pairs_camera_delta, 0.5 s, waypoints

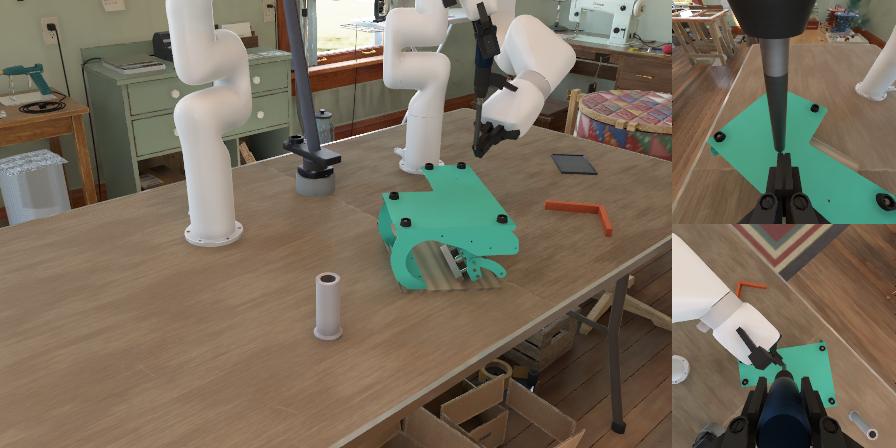R 271 -329 1124, 35 85 38, -6 43 -90, 34. L 290 -157 1230, -65 72 -25, -64 -34 69, 0. Camera 616, 0 -90 -43

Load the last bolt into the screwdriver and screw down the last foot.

R: position x=+0 y=-1 z=+0 rotation rx=+0.1 ry=+0.0 rz=-0.1 grip=-14 | L: position x=+0 y=+0 z=+0 grip=+11
